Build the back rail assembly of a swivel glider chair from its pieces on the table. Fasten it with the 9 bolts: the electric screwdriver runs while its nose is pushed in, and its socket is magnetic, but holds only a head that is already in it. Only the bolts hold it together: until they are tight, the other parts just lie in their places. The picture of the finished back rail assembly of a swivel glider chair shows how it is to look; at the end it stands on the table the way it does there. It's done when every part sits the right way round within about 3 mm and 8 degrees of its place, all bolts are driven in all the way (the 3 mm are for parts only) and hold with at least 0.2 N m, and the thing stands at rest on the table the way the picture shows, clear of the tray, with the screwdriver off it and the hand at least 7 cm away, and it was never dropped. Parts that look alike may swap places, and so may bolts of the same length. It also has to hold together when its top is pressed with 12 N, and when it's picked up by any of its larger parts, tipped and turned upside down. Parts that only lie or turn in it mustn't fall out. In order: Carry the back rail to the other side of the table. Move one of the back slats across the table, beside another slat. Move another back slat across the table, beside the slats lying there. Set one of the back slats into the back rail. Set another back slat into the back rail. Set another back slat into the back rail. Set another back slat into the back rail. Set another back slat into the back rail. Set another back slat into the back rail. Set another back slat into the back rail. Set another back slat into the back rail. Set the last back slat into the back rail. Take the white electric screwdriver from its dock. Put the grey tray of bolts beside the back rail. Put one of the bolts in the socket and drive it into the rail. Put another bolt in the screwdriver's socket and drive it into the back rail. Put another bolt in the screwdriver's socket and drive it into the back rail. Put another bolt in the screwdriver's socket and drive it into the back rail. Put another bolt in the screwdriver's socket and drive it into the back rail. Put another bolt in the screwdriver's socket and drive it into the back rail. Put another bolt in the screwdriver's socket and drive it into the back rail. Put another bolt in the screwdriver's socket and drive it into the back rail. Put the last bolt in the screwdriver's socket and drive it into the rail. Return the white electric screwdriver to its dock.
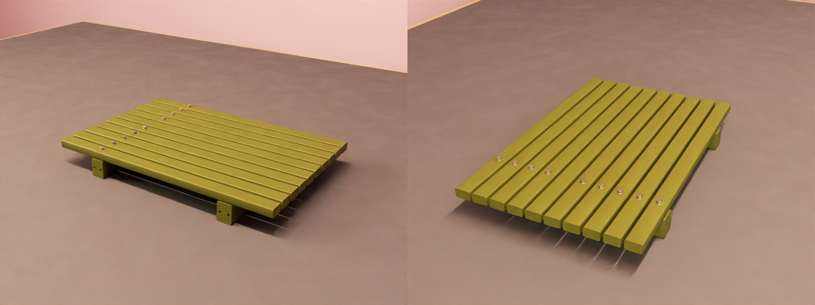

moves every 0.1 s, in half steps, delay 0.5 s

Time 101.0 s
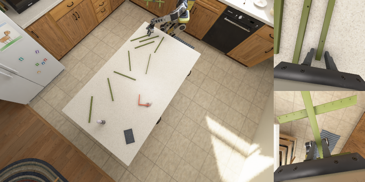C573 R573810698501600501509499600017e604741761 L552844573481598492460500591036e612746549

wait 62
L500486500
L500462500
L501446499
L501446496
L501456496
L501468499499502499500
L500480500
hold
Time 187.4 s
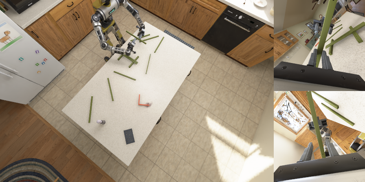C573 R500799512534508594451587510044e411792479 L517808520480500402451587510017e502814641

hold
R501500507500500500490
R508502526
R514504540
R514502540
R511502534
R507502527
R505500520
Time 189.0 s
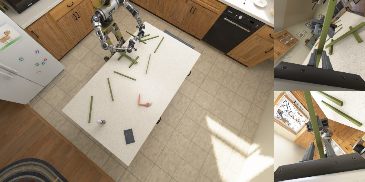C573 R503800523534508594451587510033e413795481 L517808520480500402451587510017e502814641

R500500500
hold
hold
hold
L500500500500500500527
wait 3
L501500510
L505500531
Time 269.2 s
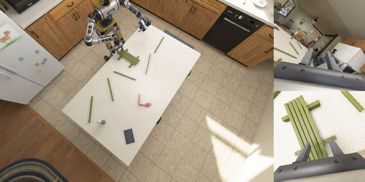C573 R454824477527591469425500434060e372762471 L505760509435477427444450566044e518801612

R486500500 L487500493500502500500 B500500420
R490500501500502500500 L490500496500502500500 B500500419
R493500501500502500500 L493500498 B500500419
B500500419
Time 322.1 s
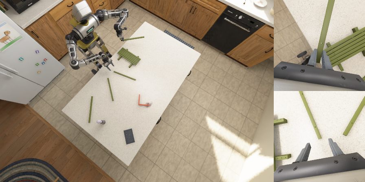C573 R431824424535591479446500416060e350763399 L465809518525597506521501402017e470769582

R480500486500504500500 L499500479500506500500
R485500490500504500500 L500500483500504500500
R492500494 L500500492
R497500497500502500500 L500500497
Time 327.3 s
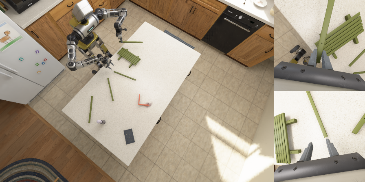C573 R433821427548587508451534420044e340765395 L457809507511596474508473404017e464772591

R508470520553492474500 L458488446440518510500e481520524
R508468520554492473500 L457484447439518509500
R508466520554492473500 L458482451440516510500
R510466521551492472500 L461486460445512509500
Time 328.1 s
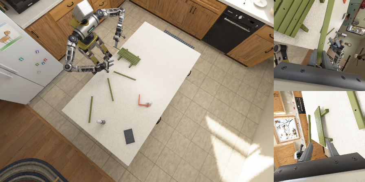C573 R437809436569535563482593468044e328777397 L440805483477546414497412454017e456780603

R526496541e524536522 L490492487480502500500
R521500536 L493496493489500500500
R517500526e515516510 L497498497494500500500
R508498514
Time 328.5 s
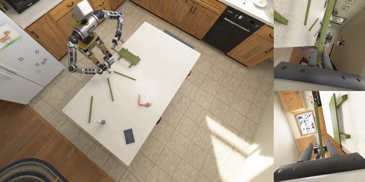C573 R440803441569503573498600498044e330793403 L434803476470512405500401487017e450794601

R503500506
hold
hold
hold
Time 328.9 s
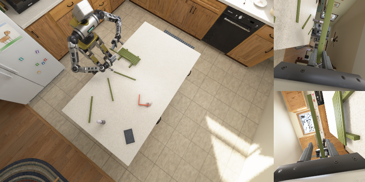C573 R445803449568499573500600501044e335800408 L431802473469500405501400500017e442806598

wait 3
R507498507500500500490
R517498523
R525498534
R526494536500498500500
R525494529
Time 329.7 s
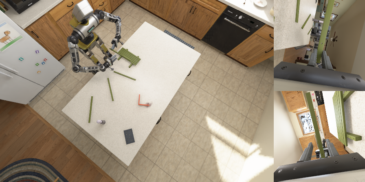C573 R446803451568499573500600501044e336801408 L431802473469500405501400500017e442806597

R518500524
R511500517
hold
hold
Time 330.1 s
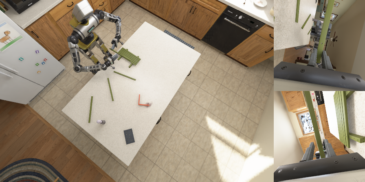C573 R450802457568499574500600501034e341803410 L431802473469500405501400500017e442806597

R500502500500500500466
hold
R500500500
hold
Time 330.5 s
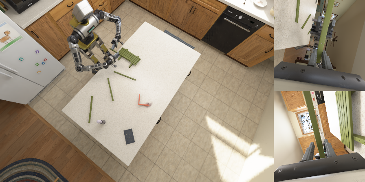C573 R453801460568499574500600501034e344803410 L432802473469500405501400500017e442806597

hold
hold
hold
hold
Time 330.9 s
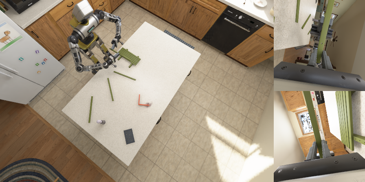C573 R453802461568499574500600501017e344803410 L431802473469500405501400500017e442806597

hold
hold
L500500500500500500527
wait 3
L504502507
L518502524
L529500541
L533500549500502500500
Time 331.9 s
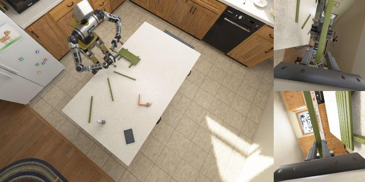C573 R453802460568500574500600501017e344803410 L431802473469500405501400500044e442806597

L530502546
L523504539e487484530
L517502529
hold
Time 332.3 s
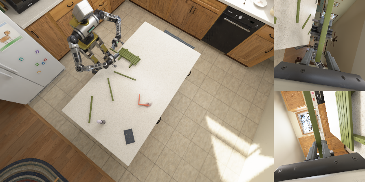C573 R453802460568500574500600501017e344803410 L433802476469500405501400500044e440806599

hold
hold
L500500500
hold
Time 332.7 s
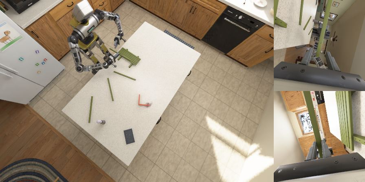C573 R453802460568500574500600501017e344803410 L440802486468500405501400500044e436803607

hold
hold
hold
hold
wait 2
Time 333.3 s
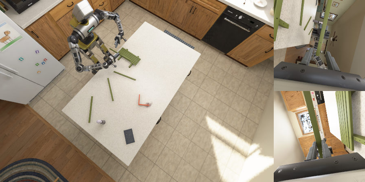C573 R453802460568500574500600501017e344803410 L441802487468500405501400500044e435802608

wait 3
R506506503490500507500 L510500510509500494500
R513518507477502517500 L524500527523498486500
R518528510466504522500 L538498542536498476500
R523536509457502528500 L547494552543498472500
R525538506454502530500e563392467 L553494557547498471500
R525536503454504533500 L551494562549500470500
R524536502454504533500 L550494563549502470500
R523538503451502533500 L549496564549502470500
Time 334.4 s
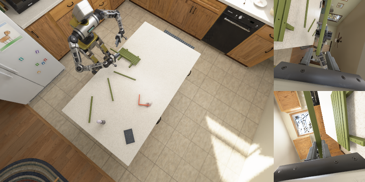C573 R455805462568518572489598486017e348795406 L445802493470518406491402484044e441789613

R523538506451502533500 L551496564550502471500
R524534505453504532500 L554492564550502471500
R520534503459504529500 L554490564548502472500
R514536500466502525500 L551488564548502472500
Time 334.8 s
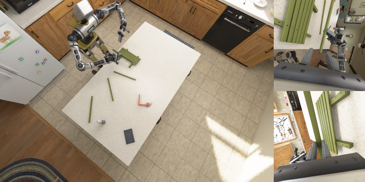C573 R461814463560556557467582454017e363773402 L456801506478556420470418451044e445768618

R507536499477500517500 L547488560547504474500
R503536500490500507500 L543486556543504478500
R500532503 L536488549537504484500
R499526504 L531492540531504486500
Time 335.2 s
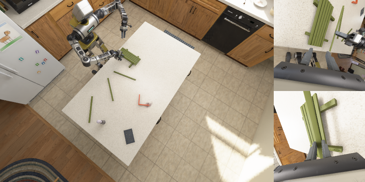C573 R465821464546582535451556433017e377763407 L466799519491582443456446429044e446766617

R500516503 L524496530526504489500
L518498521519504490500
L511498511511502495500
L504500504
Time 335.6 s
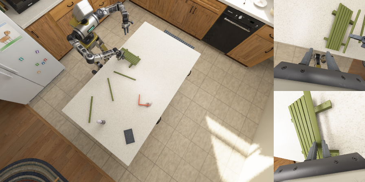C573 R467829464537590522446540426017e387761415 L476796532507596473448480417044e451769612

hold
hold
hold
hold
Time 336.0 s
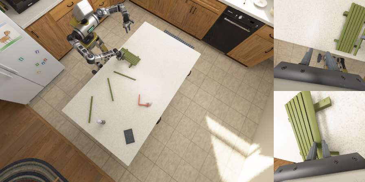C573 R467832465537590522446540426017e387763416 L482795539514598490445500416044e455770607

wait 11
R500506497
R500510497
R501514496
R501512496
R501512499e501500501
R501512499
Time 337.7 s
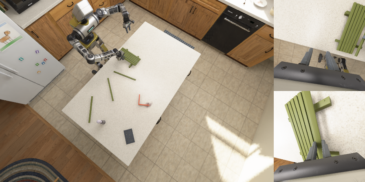C573 R467832465537590522446540426017e387763416 L482795539514599491445500416044e455770607

R500510500
R500508500
hold
R501502501
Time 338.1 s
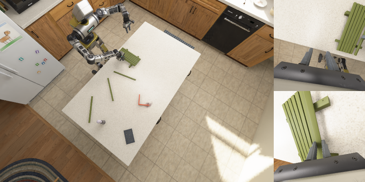C573 R467834464537590522446540426017e387765416 L482795539514599491445500416044e455770607

hold
hold
hold
hold
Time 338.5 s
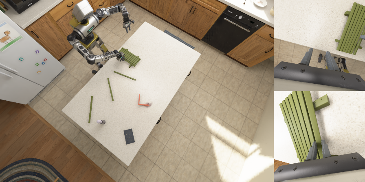C573 R467837464537590522446540426017e388765416 L482795539514599491445500416044e455770607

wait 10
R500502503
hold
hold
R500502500
hold
hold
hold
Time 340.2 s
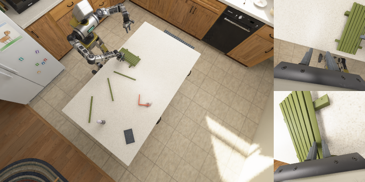C573 R467837464537590522446540426017e388766416 L482795539514599491445500416044e455770607

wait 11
R500502500500500500515
R500502500500500500510
hold
hold
hold
hold
R500498500500500500533
R494486497
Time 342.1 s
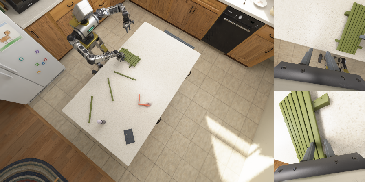C573 R467837464537590522446540426027e388766416 L482795539514599491445500416044e455770607

R487470493497500500500
R483462497482502501500
R486466505465504504500
R490470513457506505500
R493474513460506505500e540448550
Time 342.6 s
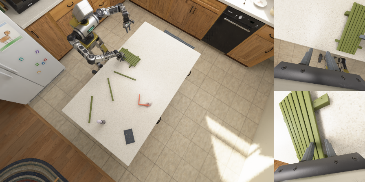C573 R467836464537590522446540426060e387765416 L482795539514599491445500416044e455770607

R493478510466504502500 Le499498501
R494482508472504502500
R494486508477504502500
R496492507483502503500
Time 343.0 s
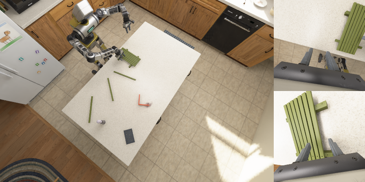C573 R464829465536593501443523421060e392755420 L482795539514599491445500416044e455770607

R499492504
hold
R500500500500500500500
hold
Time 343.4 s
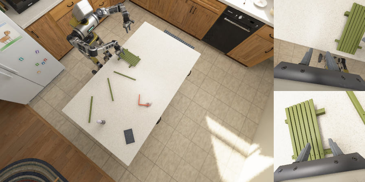C573 R462825466534592481441505420060e397748427 L482795539514598491445500416044e455770607

hold
hold
hold
hold
hold
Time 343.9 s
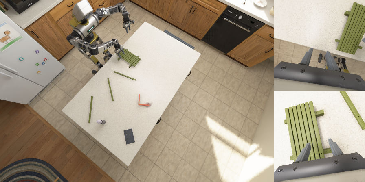C573 R462824467533591476440500420060e399747431 L482795539514599491445500416044e455770607

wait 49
R497500483500498503500
R495500455501494504500
R493498426503490506500
R491498411504488507500
R491496405504488507500
R490494401504488507500
R493496401504488507500
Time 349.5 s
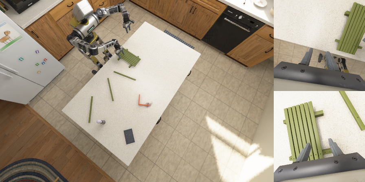C573 R462824465532592476441500419060e398747430 L482795539514599490445500416044e455770607

R496498404504488507500
R497500411504488507500e468506475
R494500416503490506500
R493500426501490504500
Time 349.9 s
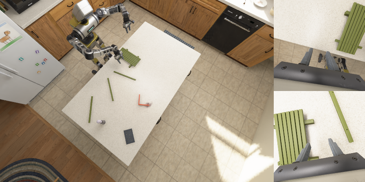C573 R460823445530594482449499414060e389747418 L482795539514599490445500416044e455770607

R494504439501492504500
R494508456501494504500
R496514476
R499514490
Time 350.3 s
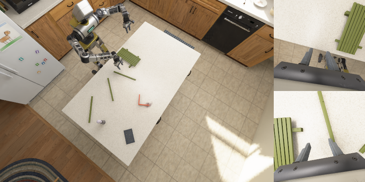C573 R459823424526596488457500410060e380749410 L482795539514598490445500416044e455771607

hold
R500500500
hold
hold
